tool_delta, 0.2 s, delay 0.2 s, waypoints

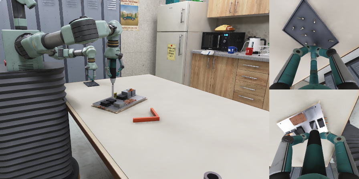R -120 221 1106, -4 100 6, -100 -4 -3, 26, tips 0 -22 145, 21 13 146, -14 9 145. L -356 388 1676, 0 100 0, -97 0 -24, 0, tips 0 4 145, 4 -1 145, -5 -4 146. Base. Camera 421, 0 27 96, 100 -1 0

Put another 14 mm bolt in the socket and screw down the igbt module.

R500500499500499500486t500529483i464478473m534479469 L499500496500500500546t500472477i466519465m535522463 B500501500
